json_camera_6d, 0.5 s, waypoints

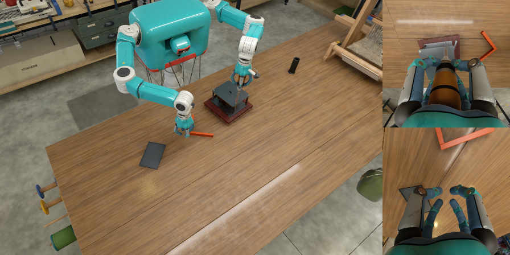R -32 23 1197, 0 61 79, 36 74 -57, 24, tips 0 -19 123, 18 0 123, 0 19 123, -19 0 123. L 242 -216 1220, -1 63 77, -20 76 -62, 28, tips 0 21 122, 22 0 122, 0 -21 122, -19 0 121. Base. Camera 1845, 0 -62 -79
{"right": {"position": [-0.032, 0.023, 1.197], "rotation": [0.935, -0.279, 0.220, 0.356, 0.739, -0.573], "gripper": 0.024, "thumb": [0.000, -0.019, 0.123], "index": [0.018, 0.000, 0.123], "middle": [0.000, 0.019, 0.123], "ring": [-0.019, 0.000, 0.123]}, "left": {"position": [0.242, -0.216, 1.220], "rotation": [0.980, 0.156, -0.121, -0.197, 0.758, -0.622], "gripper": 0.028, "thumb": [0.000, 0.021, 0.122], "index": [0.022, 0.000, 0.122], "middle": [0.000, -0.021, 0.122], "ring": [-0.019, 0.000, 0.121]}, "base": [0.000, 0.000, 0.000]}

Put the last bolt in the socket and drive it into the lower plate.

{"right": {"position": [-0.032, 0.022, 1.197], "rotation": [0.935, -0.280, 0.220, 0.356, 0.738, -0.574], "gripper": 0.024, "thumb": [0.000, -0.019, 0.123], "index": [0.019, 0.000, 0.123], "middle": [0.000, 0.019, 0.123], "ring": [-0.018, 0.000, 0.123]}, "left": {"position": [0.242, -0.211, 1.227], "rotation": [0.980, 0.155, -0.122, -0.197, 0.758, -0.622], "gripper": 0.014, "thumb": [0.000, -0.001, 0.109], "index": [-0.008, 0.004, 0.102], "middle": [0.002, 0.009, 0.103], "ring": [0.009, 0.004, 0.103]}, "base": [0.000, 0.000, 0.000]}
